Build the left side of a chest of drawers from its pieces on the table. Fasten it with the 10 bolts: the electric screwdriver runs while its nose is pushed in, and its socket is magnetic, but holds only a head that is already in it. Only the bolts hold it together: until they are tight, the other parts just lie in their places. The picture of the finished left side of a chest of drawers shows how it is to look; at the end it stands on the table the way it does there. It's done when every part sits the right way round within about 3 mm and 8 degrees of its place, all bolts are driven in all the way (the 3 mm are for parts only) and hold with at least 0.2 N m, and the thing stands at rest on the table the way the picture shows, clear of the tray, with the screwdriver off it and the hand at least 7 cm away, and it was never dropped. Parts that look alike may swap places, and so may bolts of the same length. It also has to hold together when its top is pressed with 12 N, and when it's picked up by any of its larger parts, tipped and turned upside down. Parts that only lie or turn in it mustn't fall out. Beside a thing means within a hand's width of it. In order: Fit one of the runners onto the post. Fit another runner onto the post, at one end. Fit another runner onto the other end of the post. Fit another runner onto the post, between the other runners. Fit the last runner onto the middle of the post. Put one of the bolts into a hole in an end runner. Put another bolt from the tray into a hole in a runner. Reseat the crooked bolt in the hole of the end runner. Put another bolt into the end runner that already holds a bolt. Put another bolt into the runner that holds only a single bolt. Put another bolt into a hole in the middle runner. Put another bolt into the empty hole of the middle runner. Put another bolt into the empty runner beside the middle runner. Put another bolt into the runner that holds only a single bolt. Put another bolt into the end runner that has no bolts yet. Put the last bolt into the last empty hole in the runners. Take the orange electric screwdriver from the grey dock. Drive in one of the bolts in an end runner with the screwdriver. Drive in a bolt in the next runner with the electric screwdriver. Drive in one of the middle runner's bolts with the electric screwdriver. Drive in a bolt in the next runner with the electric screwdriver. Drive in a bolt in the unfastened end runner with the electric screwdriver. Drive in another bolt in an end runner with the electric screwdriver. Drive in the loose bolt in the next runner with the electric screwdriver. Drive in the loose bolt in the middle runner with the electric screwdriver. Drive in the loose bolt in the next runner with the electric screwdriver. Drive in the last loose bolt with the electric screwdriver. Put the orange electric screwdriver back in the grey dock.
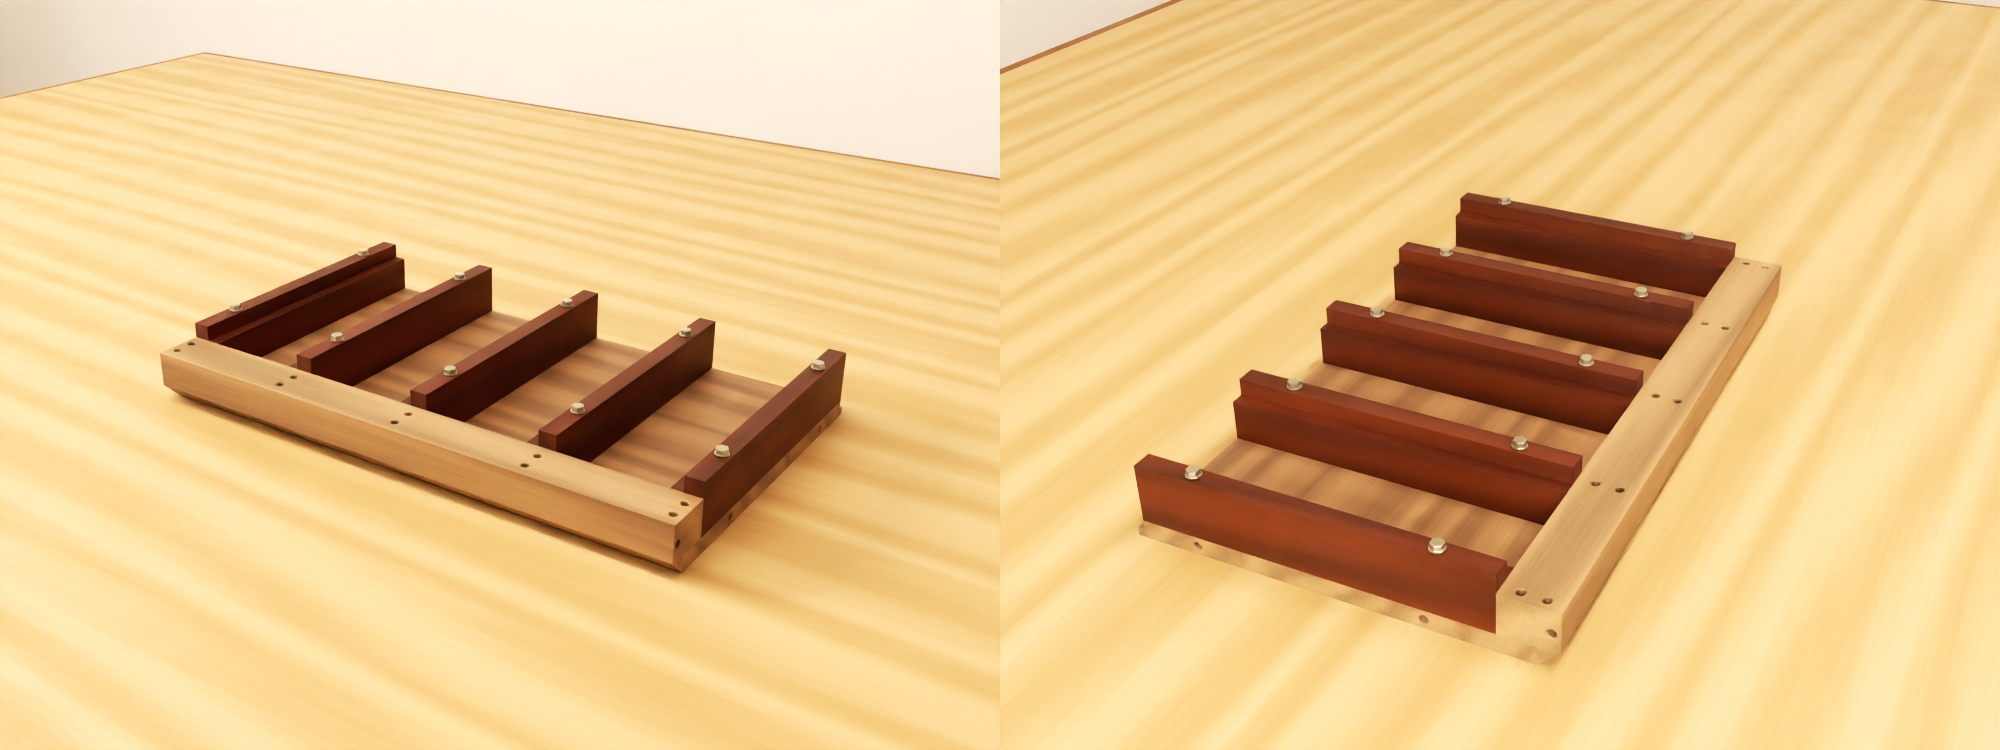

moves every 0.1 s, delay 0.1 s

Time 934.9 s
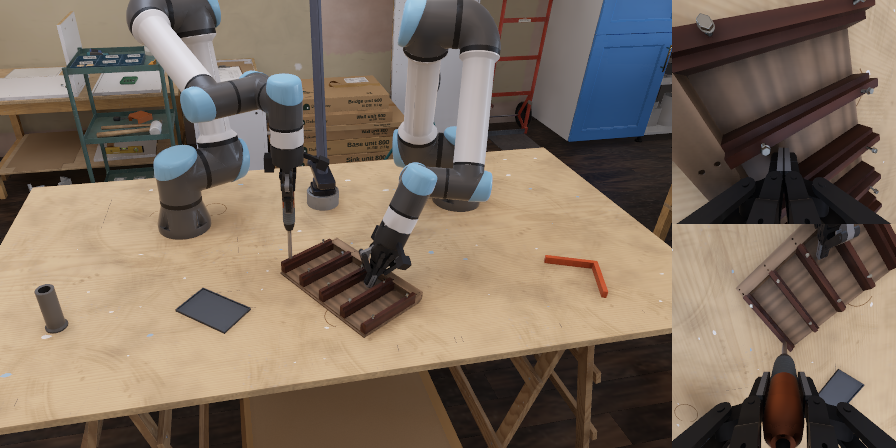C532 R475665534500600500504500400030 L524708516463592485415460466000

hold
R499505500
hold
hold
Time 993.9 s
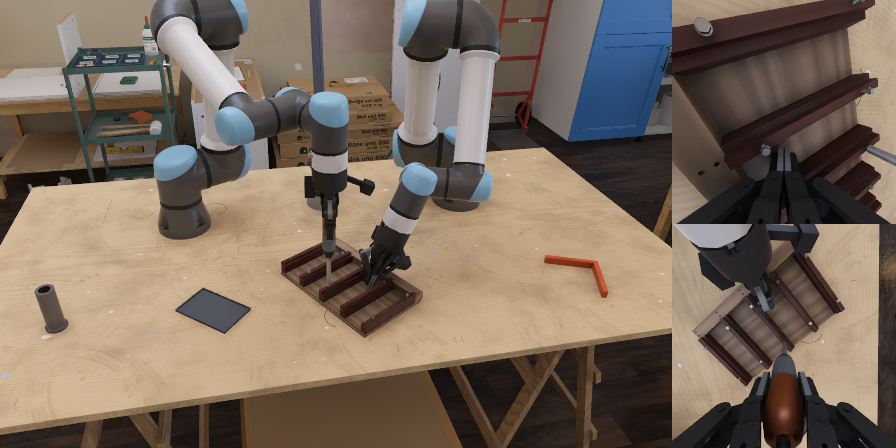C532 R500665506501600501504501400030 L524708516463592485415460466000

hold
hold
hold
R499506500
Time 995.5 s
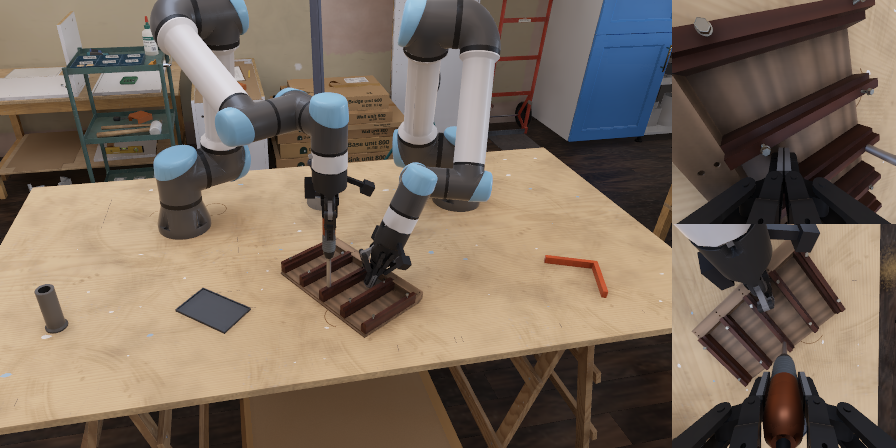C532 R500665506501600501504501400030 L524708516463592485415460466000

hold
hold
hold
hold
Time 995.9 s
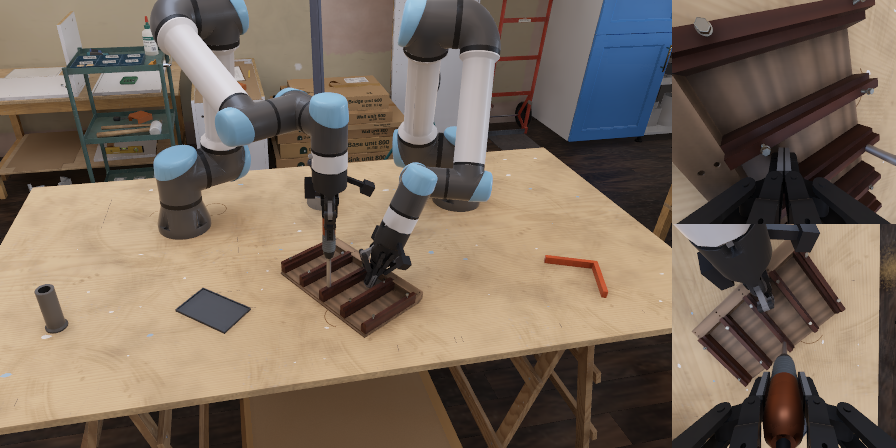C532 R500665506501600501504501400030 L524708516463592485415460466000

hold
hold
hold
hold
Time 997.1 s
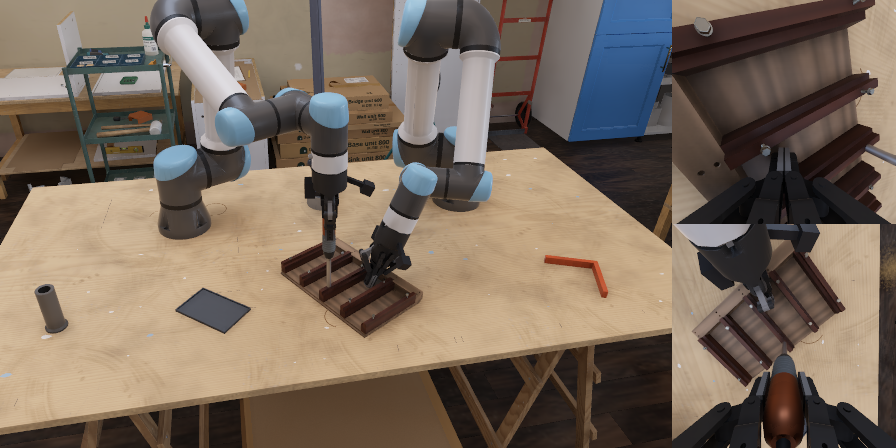C532 R500665506501600501504501400030 L524708516463592485415460466000

hold
hold
hold
hold
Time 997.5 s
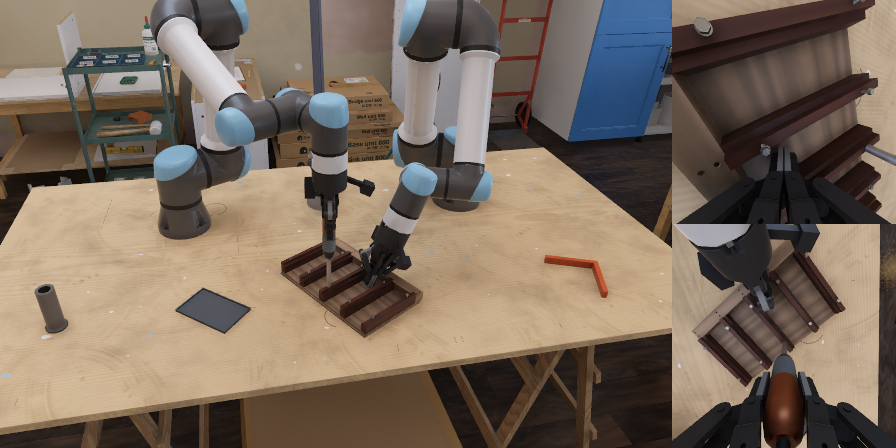C532 R500665506501600501504501400030 L524708516463592485415460466000

hold
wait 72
R499504500
R499501500
R500496500
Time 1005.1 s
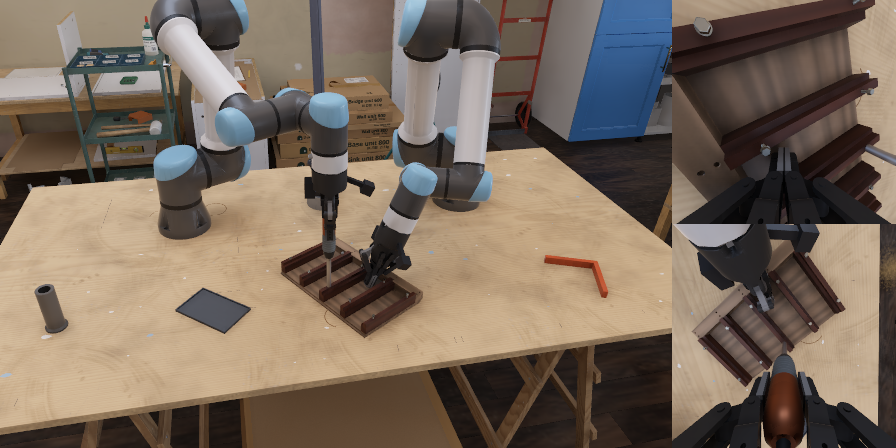C532 R500665506501600501504501400030 L524708516463592485415460466000

R501492500
R505486494
R511480486
R520485478
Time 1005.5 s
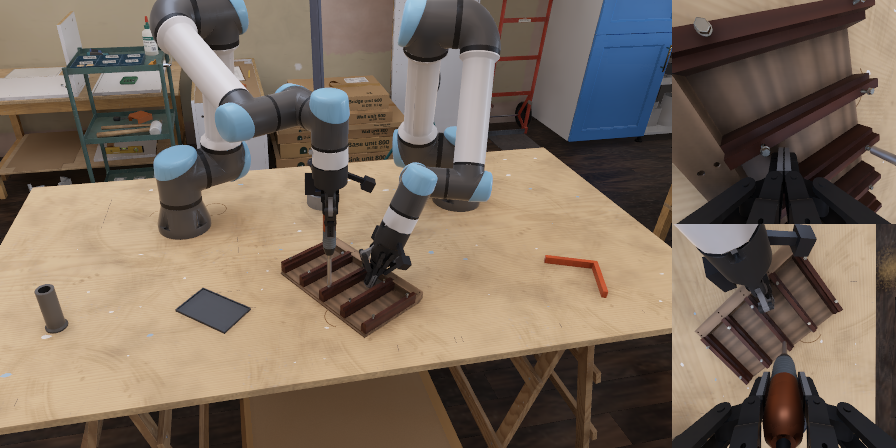C532 R500662505501600501504501400030 L524708516463592485415460466000

R526494474
R523502477
R516505483
R508507490
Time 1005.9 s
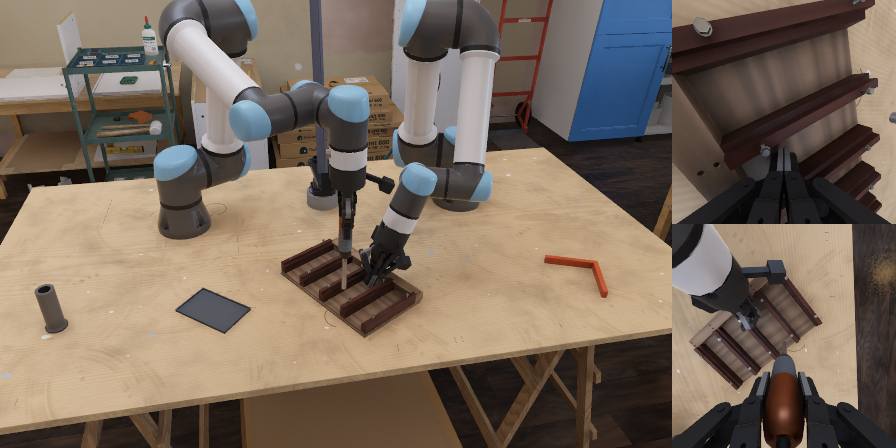C532 R510658495500600502504502400030 L524708516463592485415460466000

R503506495
R500503499
hold
R500499500
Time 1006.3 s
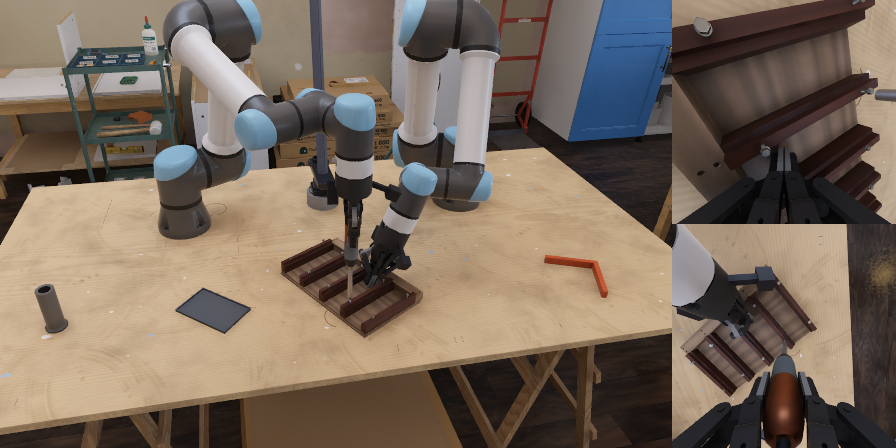C532 R512661492501600501504501400030 L524708516463592485415460466000

hold
hold
hold
hold
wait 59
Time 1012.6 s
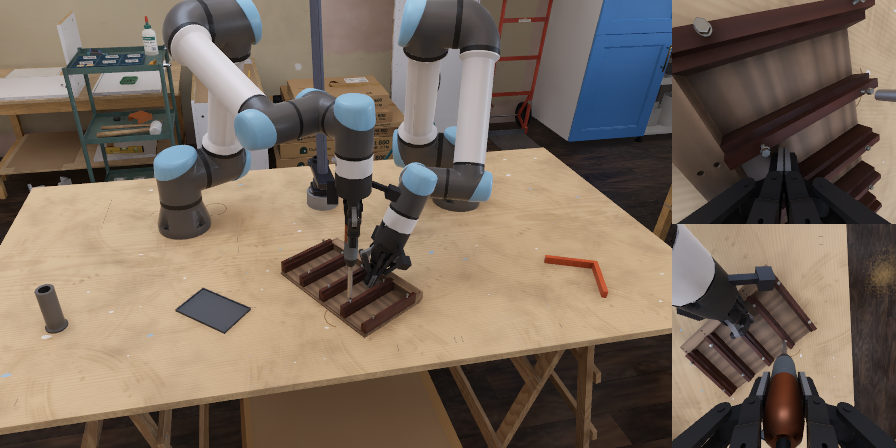C532 R512661492501600501504501400030 L524708516463592485415460466000

hold
hold
hold
hold
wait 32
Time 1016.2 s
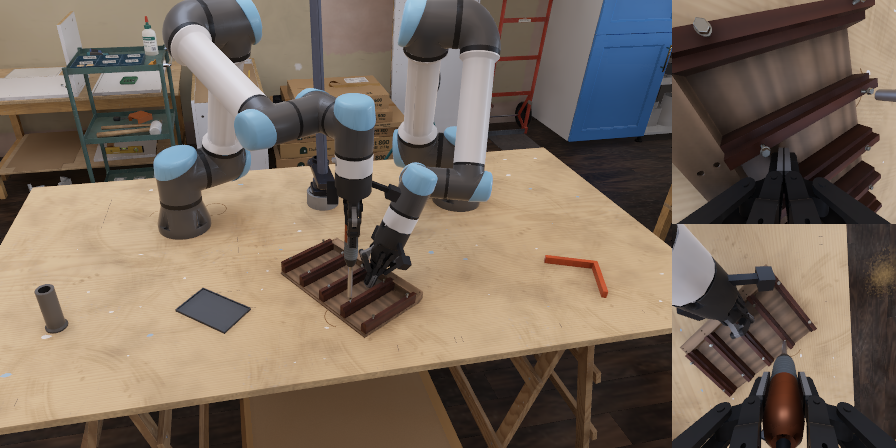C532 R512661492501600501504501400030 L524708516463592485415460466000

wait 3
R500500500
R501502499
R501503498
R501505499
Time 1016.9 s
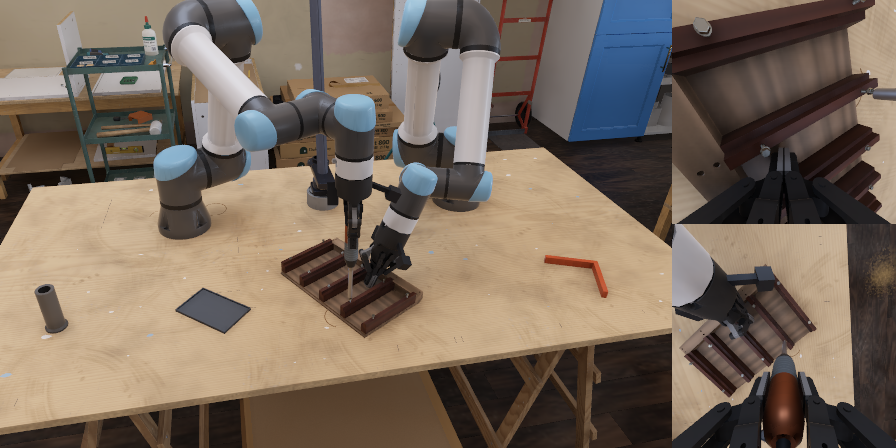C532 R512662492501600501504501400030 L524708516463592485415460466000

R500505500
R500507501
hold
hold
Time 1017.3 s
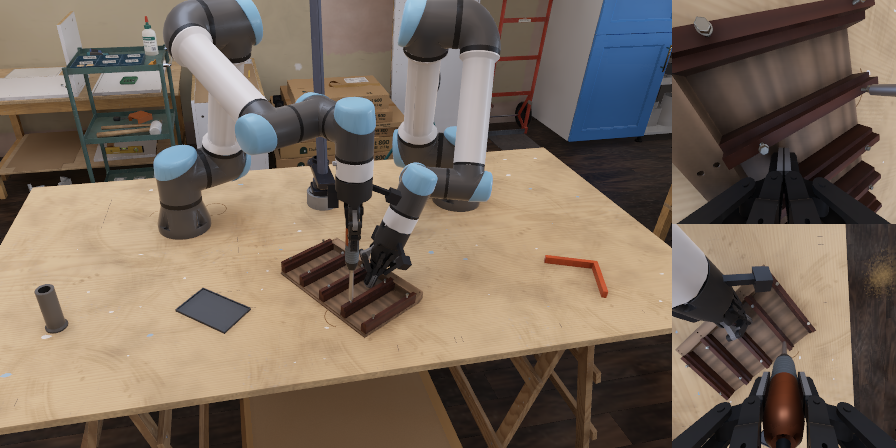C532 R512663492501600500504500400030 L524708516463592485415460466000

R499505501
R499505500500500500500
hold
R500505500
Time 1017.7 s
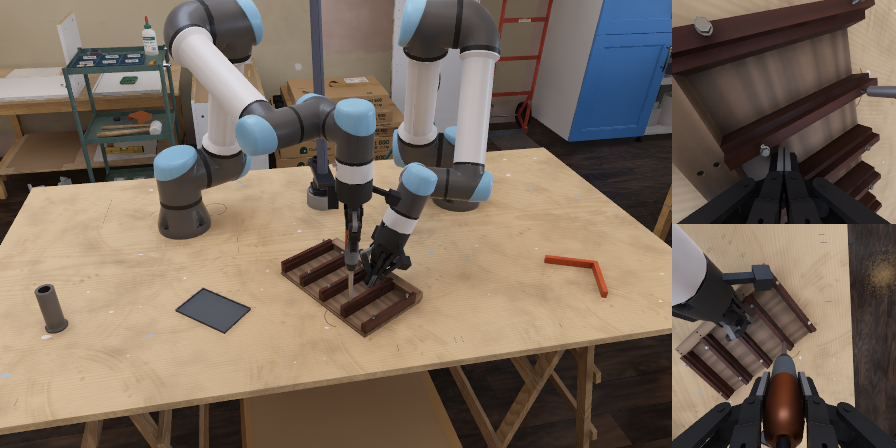C532 R512664492501600501504501400030 L524708516463592485415460466000

hold
hold
R499505500
hold
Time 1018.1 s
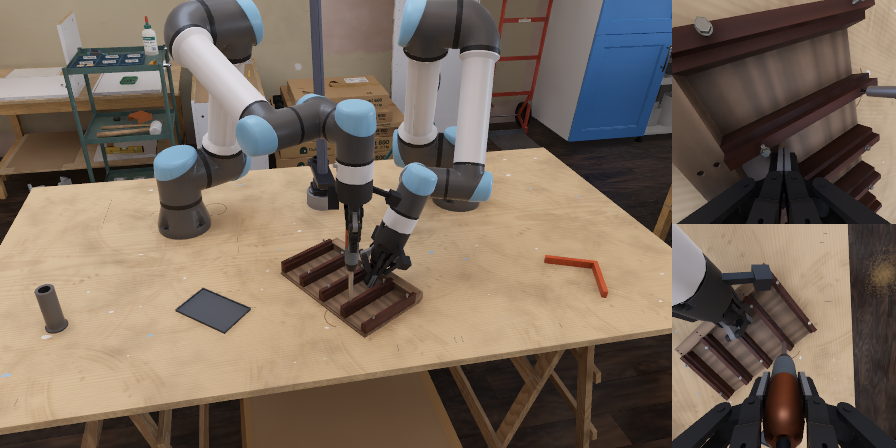C532 R512664492501600501504501400030 L524708516463592485415460466000

R500505500
hold
R500506501
hold
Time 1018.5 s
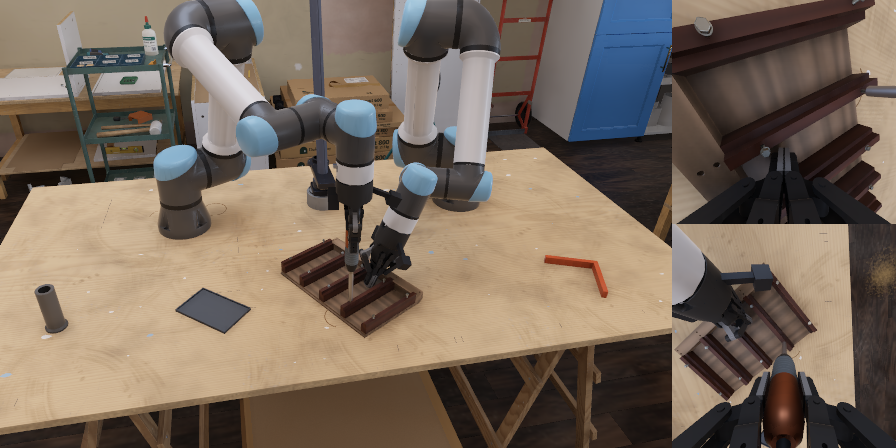C532 R512664492501600501504501400030 L524708516463592485415460466000

hold
hold
hold
hold
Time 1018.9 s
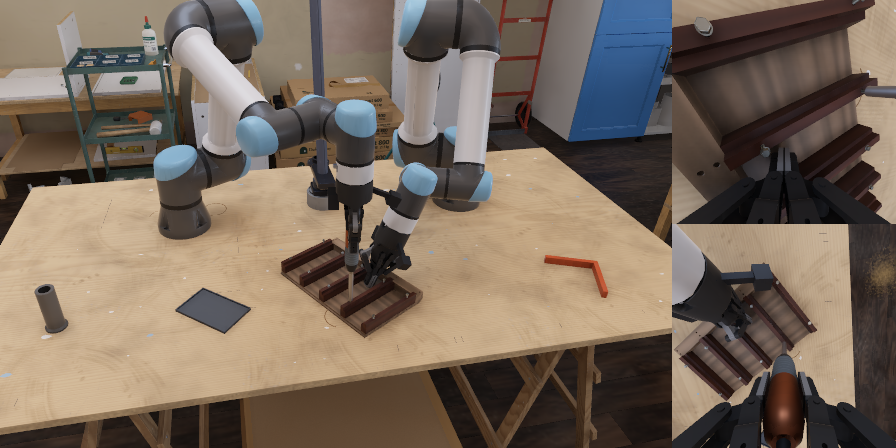C532 R512664492501600501504501400030 L524708516463592485415460466000

R499506500
hold
hold
hold
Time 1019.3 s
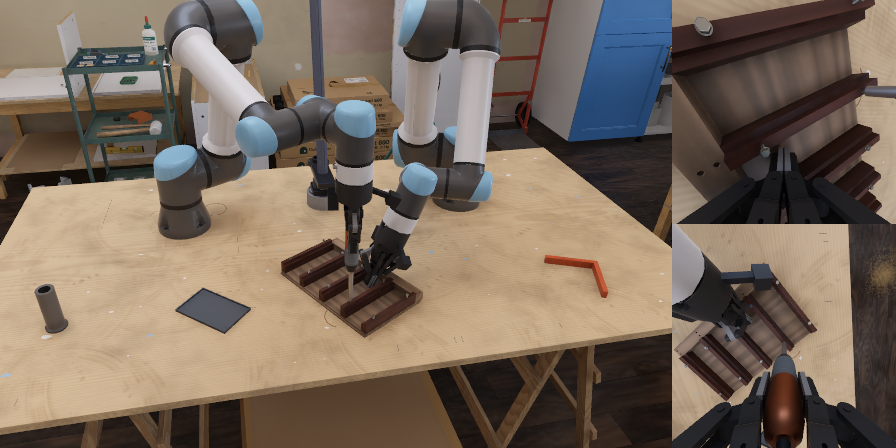C532 R512664492501600501504501400030 L524708516463592485415460466000

hold
R500506500
hold
hold
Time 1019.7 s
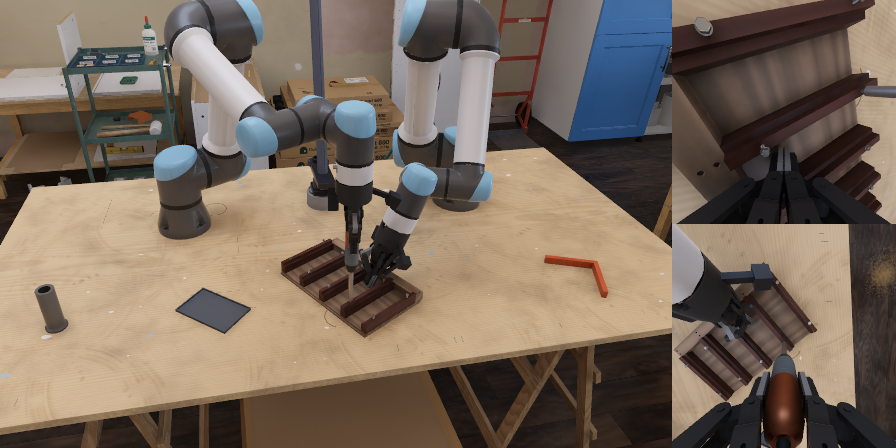C532 R512664492501600501504501400030 L524708516463592485415460466000

hold
hold
R499506500
hold
